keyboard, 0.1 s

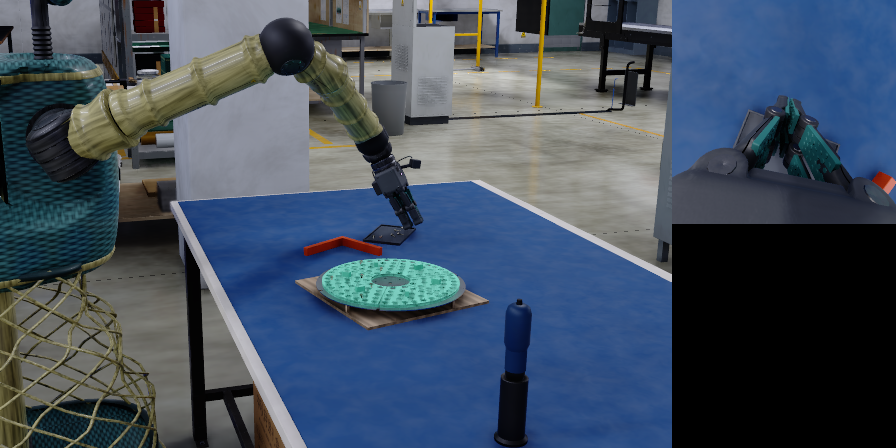R 194 605 2159, 45 88 -12, -25 0 -97, 2. Base. Camera 646, 0 27 96, 100 0 0

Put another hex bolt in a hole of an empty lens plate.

> a4 x2
